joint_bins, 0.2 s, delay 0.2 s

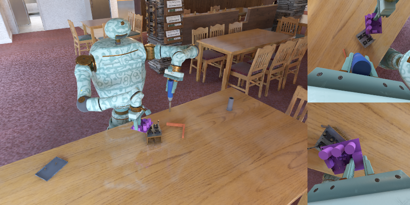R joints 71 21 -67 93 112 -129 73, 493 -87 161, 0 0 -100, 60 -80 0, 25. L joints 103 51 -82 113 129 -96 22, 467 159 322, 12 -32 -94, -94 -35 0, 32. Torso joints 321. Base. Camera 1409 -492 930, -74 42 -52, 50 86 -2

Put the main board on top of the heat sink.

131 101 131 98 119 126 93 39 128 128 128 128 128 128 128 0 128 128 128 128
